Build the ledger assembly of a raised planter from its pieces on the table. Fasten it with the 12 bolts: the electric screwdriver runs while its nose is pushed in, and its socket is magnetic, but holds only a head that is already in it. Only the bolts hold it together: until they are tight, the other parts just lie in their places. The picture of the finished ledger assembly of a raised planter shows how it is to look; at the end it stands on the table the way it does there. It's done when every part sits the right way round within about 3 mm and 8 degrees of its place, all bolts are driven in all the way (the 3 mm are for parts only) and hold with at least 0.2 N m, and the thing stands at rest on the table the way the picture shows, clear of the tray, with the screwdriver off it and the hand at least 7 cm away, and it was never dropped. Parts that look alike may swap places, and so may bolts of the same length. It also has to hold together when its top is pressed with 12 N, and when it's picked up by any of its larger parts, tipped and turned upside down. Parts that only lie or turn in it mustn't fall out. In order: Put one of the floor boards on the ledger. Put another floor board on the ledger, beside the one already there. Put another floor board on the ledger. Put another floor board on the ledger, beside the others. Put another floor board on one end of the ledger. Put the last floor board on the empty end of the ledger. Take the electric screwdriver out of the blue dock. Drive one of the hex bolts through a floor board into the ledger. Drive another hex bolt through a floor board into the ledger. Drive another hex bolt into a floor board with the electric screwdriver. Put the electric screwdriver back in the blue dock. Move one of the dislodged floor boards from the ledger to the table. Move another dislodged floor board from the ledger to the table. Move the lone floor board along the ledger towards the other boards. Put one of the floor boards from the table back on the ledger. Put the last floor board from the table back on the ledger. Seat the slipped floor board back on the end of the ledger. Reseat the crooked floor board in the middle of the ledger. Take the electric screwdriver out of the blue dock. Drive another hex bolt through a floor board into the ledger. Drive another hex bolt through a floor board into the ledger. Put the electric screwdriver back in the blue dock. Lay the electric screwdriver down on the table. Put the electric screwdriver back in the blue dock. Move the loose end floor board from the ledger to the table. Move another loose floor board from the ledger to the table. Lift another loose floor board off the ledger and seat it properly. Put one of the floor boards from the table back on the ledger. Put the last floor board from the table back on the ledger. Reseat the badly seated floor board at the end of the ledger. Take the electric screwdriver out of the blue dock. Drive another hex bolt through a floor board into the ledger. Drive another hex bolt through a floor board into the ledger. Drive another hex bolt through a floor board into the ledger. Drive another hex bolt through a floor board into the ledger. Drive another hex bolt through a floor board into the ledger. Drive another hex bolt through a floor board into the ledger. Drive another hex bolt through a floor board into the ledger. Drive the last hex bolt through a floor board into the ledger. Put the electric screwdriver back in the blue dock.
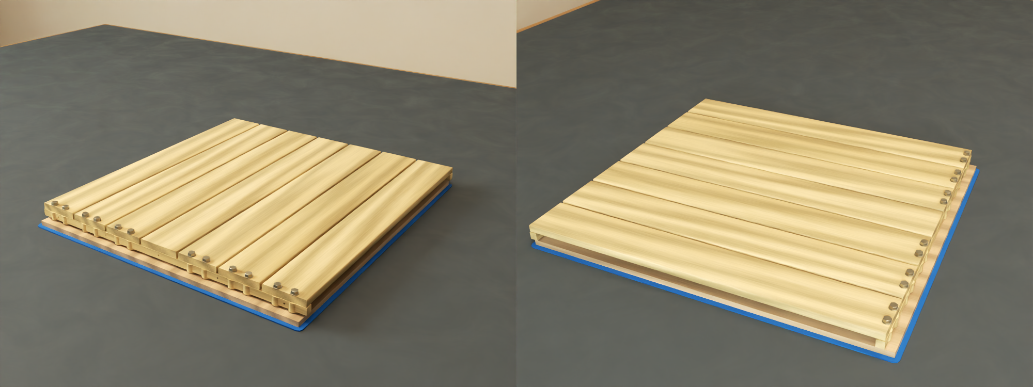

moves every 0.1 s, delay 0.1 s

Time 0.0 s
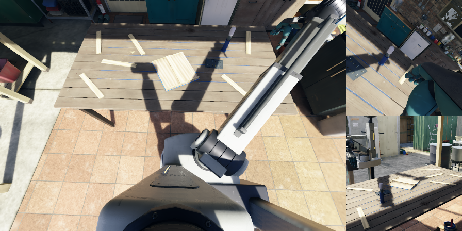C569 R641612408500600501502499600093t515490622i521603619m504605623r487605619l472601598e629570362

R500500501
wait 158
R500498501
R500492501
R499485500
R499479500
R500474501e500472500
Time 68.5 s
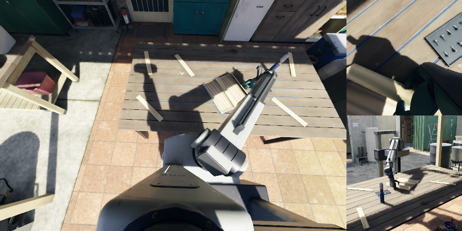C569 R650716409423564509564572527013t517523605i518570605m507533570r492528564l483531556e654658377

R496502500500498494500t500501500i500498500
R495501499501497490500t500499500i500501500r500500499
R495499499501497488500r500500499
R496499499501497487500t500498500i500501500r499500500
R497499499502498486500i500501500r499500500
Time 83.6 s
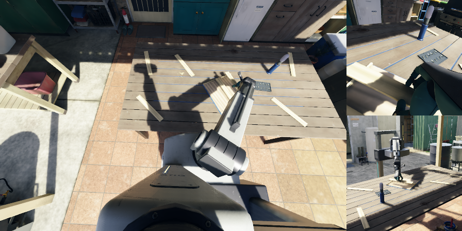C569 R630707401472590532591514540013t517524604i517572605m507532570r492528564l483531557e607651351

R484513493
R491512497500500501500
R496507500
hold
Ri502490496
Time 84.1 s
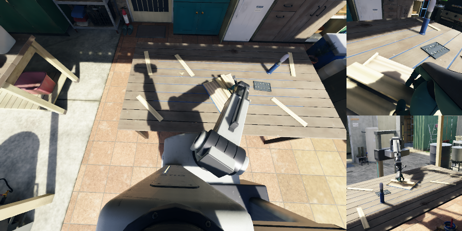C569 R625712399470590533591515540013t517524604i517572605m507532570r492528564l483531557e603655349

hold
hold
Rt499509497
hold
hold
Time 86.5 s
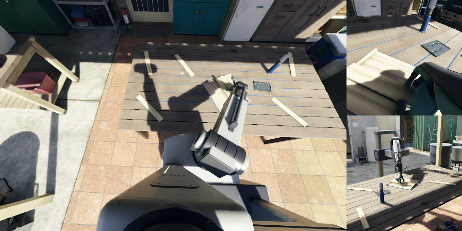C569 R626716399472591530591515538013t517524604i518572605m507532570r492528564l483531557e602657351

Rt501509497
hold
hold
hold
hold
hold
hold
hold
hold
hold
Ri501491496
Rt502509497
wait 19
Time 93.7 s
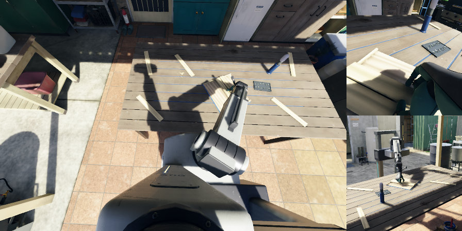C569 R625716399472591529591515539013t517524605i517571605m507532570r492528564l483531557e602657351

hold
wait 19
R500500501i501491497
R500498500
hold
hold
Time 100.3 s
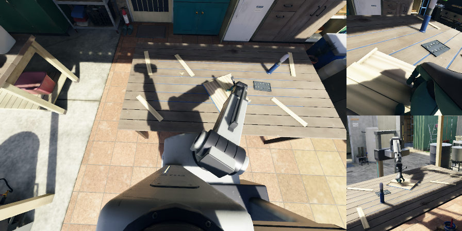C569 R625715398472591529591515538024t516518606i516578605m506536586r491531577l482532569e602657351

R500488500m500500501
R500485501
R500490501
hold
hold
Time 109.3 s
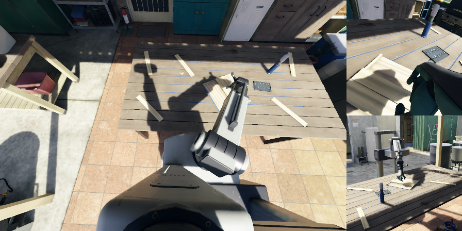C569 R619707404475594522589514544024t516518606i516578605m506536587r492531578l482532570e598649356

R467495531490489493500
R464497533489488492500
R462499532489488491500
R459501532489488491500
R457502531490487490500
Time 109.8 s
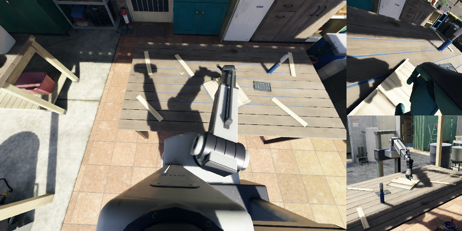C569 R601706419487599499580511558024t516518606i516578605m506536587r492531578l482532570e580647377

R456503529491487490500
R455506529491488490500
R457509529491489490500
R462511525493490491500
R469513520494491492500
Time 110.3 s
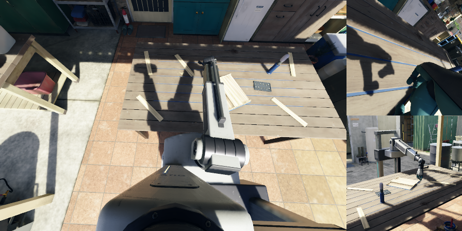C569 R577710434510598481567507574024t516518606i516578605m506536587r492531578l482532570e556651396

R479515514497495495500
R488516509499498498500
R495511504
R499504502
hold
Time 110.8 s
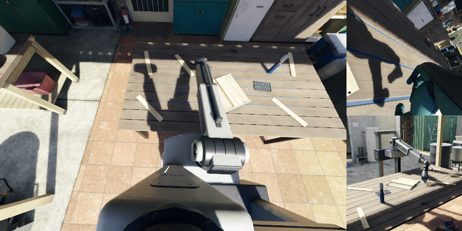C569 R573716437514597480565507576024t516518606i516578605m506536587r492531578l482532570e549657401

hold
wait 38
R497497503501501501500
R491493509502502503500
R484491516504504506500
R478493522507506508500
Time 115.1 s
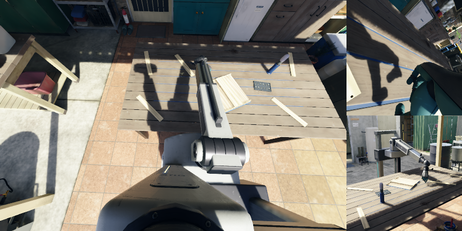C569 R570714440510598482566507575024t516518606i516578605m506536587r492531578l482532570e548654403

R473496526509508509500
R468498528511510511500
R464498530512510511500
R463498531513510511500
R462500531513510511500
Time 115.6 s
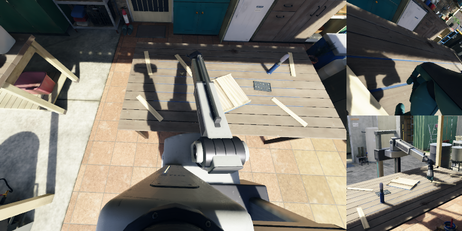C569 R552712456491600500577507564024t516518606i516578605m506536587r492531578l482532570e537654412

R462502530513509510500
R464502527512509509500
R469502522511508507500
R473503517509506506500
R480504513507504504500
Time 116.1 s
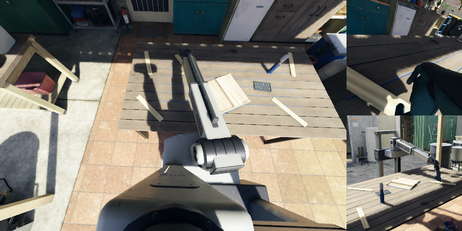C569 R532712471477594524585507552024t516518606i516578605m506536587r492531578l482532570e524658418

R488504509504502502500
R495502504
hold
hold
hold
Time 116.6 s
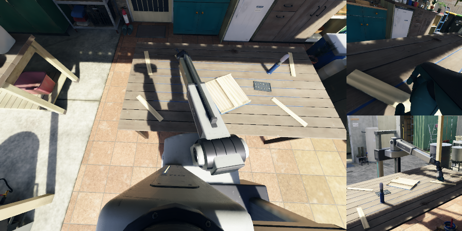C569 R528714474475592530586507550024t516518606i516578605m506536587r492531578l482532570e521660419

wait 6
R501501500
R500504500
R500508499
R500510499500501500500
R500509499
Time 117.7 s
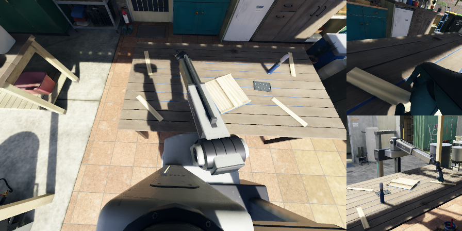C569 R527717474476592530587507550024t516518606i516578605m506536587r492531578l482532570e521662418

R499507499
R500506500
R500506500
R501505500
hold
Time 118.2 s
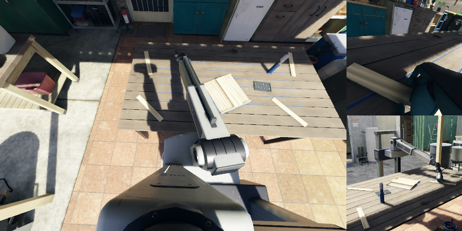C569 R527720473476592530587507549024t516518606i516578605m506536587r492531578l482532570e520665418

hold
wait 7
R500501501
R500503501
hold
hold
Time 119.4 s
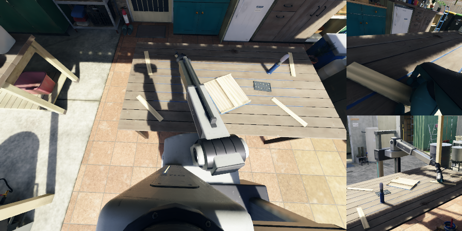C569 R527720474476592530587507549024t516518606i517578605m506536587r492531578l482532570e520666419

Ri500501501
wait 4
Ri499502501
Rt500501500i499501501
Rt501504499i500496501
R500502500t501504498
R500503500t501504498i501495500
Rt501504499i501495500
Rt500504499i500495500
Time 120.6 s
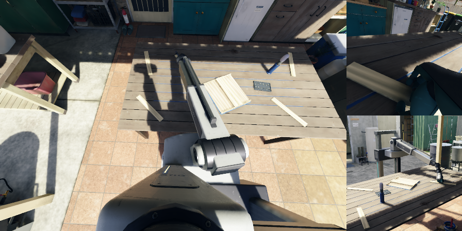C569 R527721474476592530587506549017t517523604i517574605m506536587r492531578l482532570e520666419

Rt500499500i500498500
Rt500503499i500498499m500500499r500500499
Rt500506498i500494498m500498496r500499496l501499497
Rt501509498i501492498l501499496
Ri501492498m500498496r500499496l502499496
Rt501509498i501492498m500498496r500499496l502499496
R501503500m501498496r500499496l501499496
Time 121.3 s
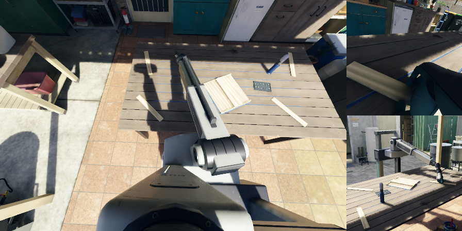C569 R527721474476592530587507549015t517523604i517573604m506534582r492530574l483531566e520666419

Rm501499496r500499496l501499496
R501504500m500499496r500499496l501499496
Rm500499496r500499496
Rt500509497m500499496r500499496l500500498
Rm500499496r500499496
Rm500500497r500500496l500501499
Rm500500497l500501499
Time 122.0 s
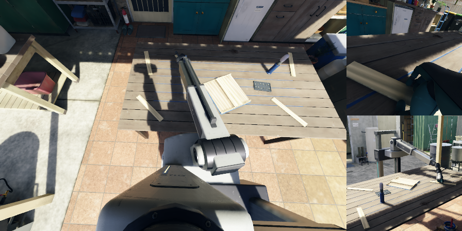C569 R527721474476592530587507550014t517523604i517572604m507532572r492528566l483530558e520666419

Rr500500497l500501499
R501501500m500501498r500500497l500501499
R501497500m500501498
R501493500
R500491500i501493498
R500488501i502491497
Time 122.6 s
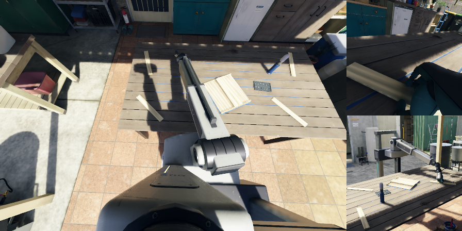C569 R527718473476592530587507549013t517524604i517572605m507533570r492528564l483531557e520664418

R501486501
R501485501i501491497
R501485501
R501490501
R501496500
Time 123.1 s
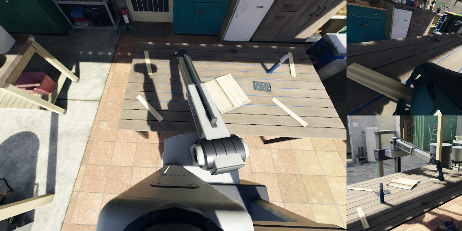C569 R527711474476592530587507549013t517524604i517572605m507533570r492528564l483531557e520658418

hold
hold
hold
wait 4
Rt501508498
hold
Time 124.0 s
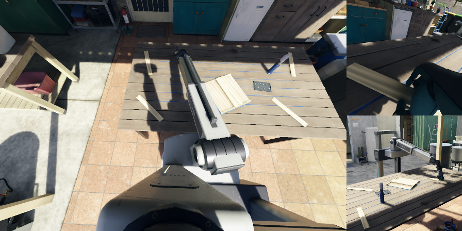C569 R527711474476592530587507549013t517524604i517572605m507533570r492528564l483531557e520658418

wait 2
Rt500508497
hold
Ri502491496
R501499500
R506496497
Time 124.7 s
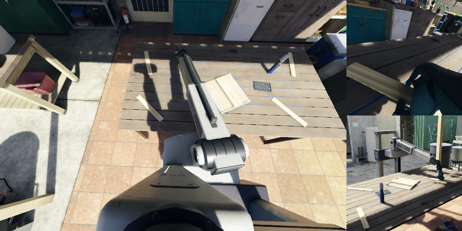C569 R527711474476592530587507549013t517524605i517572605m507533570r492528564l483531557e520657418

R514492494
R523490490
R530491487499501501500
R536493484
R542494482500502501500
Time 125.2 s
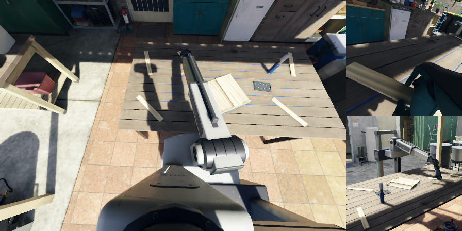C569 R538707469475592529587508549013t517524605i518572605m507533570r492528564l483531557e532653412

R544495479500502501500
R546496477500502501500
R547497477500502501500
R546498477
R546499476500502501500
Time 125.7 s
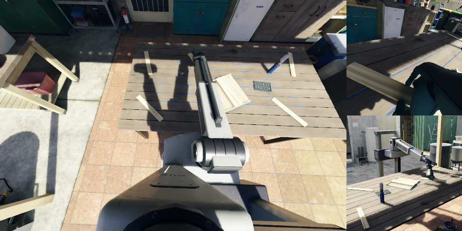C569 R564705455474592531588509546013t517524605i518571605m507533570r492528564l483531557e552651400

R546501475
R545501474499502500500
R544500473499502500500
R543500473500502501500
R541501473
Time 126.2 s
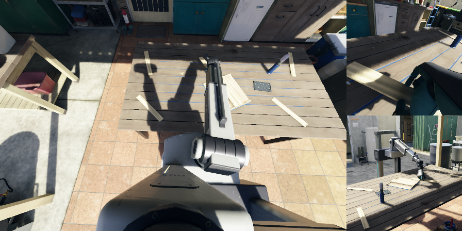C569 R586705442474591531590511543013t517524605i518571605m507533570r492528564l483531557e572651387

R541501471500502500500
R540501470499502500500
R540501470499502501500
R540501472
R539503472500502501500
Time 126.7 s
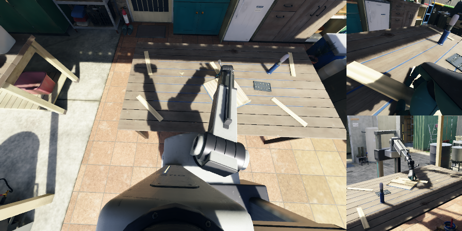C569 R608705426473591532591512540013t517524605i518571605m507533570r492528564l483531557e590650372

R538505471
R537505470500502500500
R536505469
R531506472499501501500
R526507477499501501500t500508498
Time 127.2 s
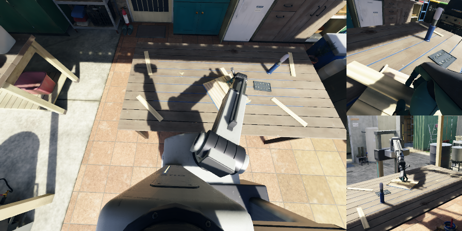C569 R629708408473590533591514538013t517524605i518571605m507533570r492528564l483531557e606652358

R519509483500501500500
R512510489
R506508494t500508497
hold
hold
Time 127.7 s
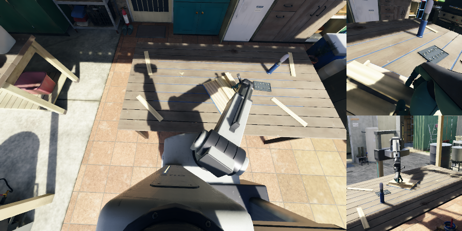C569 R635712403473590534592514537013t517524605i518571604m507533570r492528564l483531557e610656354

hold
hold
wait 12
R501501501499500500500
R501501501497500500500
R501501501497500500500
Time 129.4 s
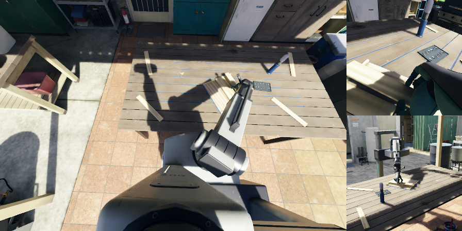C569 R635712403473591532592515537013t517524605i518571604m507533570r492528564l483531557e611655355

R501502501497499500500
R501502501497499501500
R500501501497500501500
R500501501497500500500
R500501501498499500500
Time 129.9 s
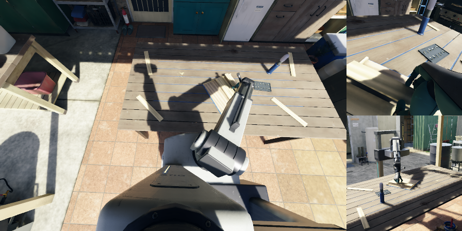C569 R635713403472592526591517537013t517524605i518571604m507533570r492528564l483531557e611655357

hold
R501500500499500500500
hold
hold
hold
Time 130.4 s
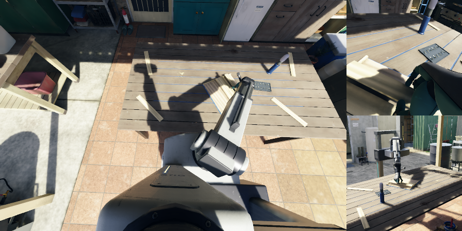C569 R636713403472592525591518537013t517524605i518571604m507533570r492528564l483531557e612655357

hold
hold
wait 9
R499501501
R499502500
R499503500
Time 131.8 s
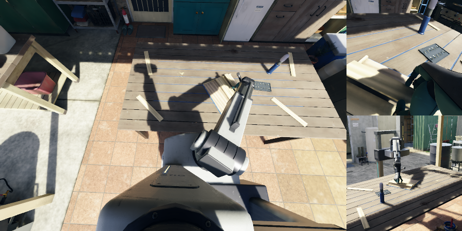C569 R635714403472592525591518537013t517524605i518571604m507533570r492528564l483531557e612655357

R500504500
R500504501t501508497
R500504501
R500503501
R501502501
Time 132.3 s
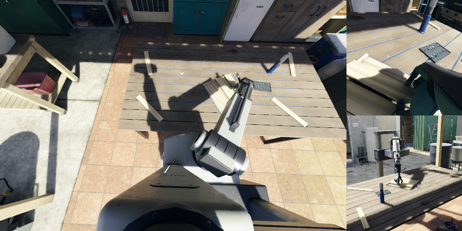C569 R635716403472592525591518537013t518524605i518571604m507533570r492528564l483531557e612657358

hold
hold
Rt500509497
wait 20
R500500501
R500498501
R500498501500499500500
hold
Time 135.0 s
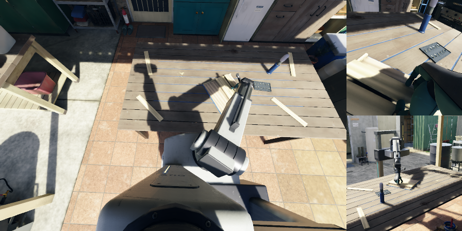C569 R636715403472592525591518537013t518524605i518571604m507533570r492528564l483531557e612656358

R500500500500499500500
hold
R499501500
hold
R500502501
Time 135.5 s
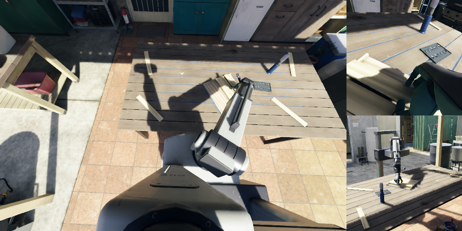C569 R635715403471592525591518538013t518524605i518571604m507533570r492528564l483531557e612657357

Rt499509497
hold
R500501500
hold
hold
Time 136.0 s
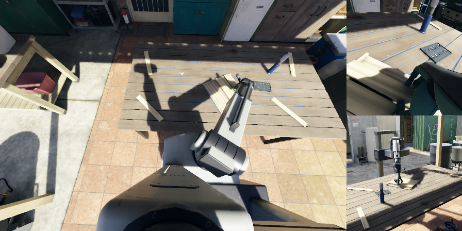C569 R636716402471593525591518538013t518524605i518571604m507533570r492528564l483531557e612657357

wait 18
Rt500508497i501493498
Rt500503499i500497499
R500501501t500499500i500501500r500500501
Rr500500501
Rt500499500r500500499
Rt500498500i500502500m500500501r499500500
Rt499496501i499504500m500500504r500500502l500500502
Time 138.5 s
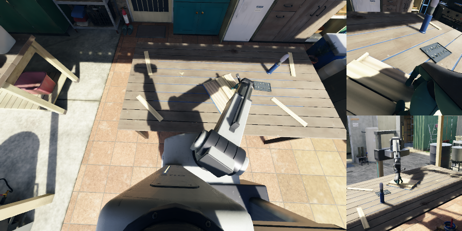C569 R636716403471592525591518538014t518523605i518572604m507533570r492528564l483531557e612657357

Rt499495502i499506501m500501508r500500505l500499505
Rt499496501m500502509r500501509l499500509
Rt499498500i499503501m500503509r500501506l499500505
Rm499502508r499502508l499501507
Rm499502507r499502505l500502506
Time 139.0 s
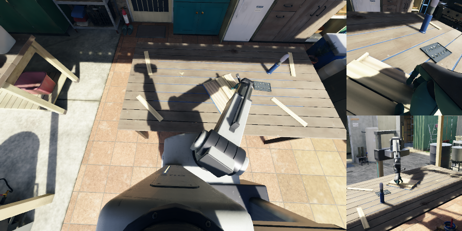C569 R636716403471592525591518538024t516518607i517578605m507535581r492529572l482531564e612657357

Rr499502504
R500497501r500501502
R500493501l500500502
R500488501
R500484501
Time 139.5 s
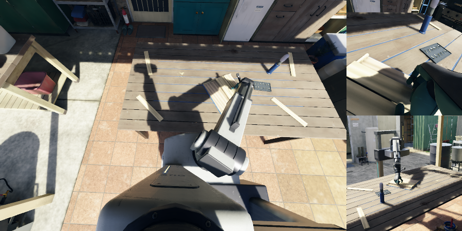C569 R636713403471592525591518538024t516518606i516578605m506536586r491531578l482532570e612655357

R500488501
hold
hold
hold
hold
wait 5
